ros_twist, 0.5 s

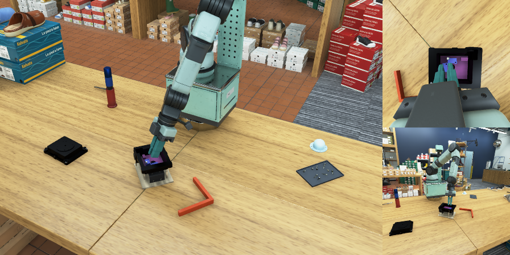R 428 26 113, 37 -23 -90, -52 -85 0, 10. Camera 1320 669 973, -72 -40 -57, -48 88 0

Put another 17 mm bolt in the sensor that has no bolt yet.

twist: {linear: {x: -0.063, y: 0.126, z: 0.001}, angular: {x: 0.21, y: 0.24, z: -0.58}}
gripper: {position: 0.025}
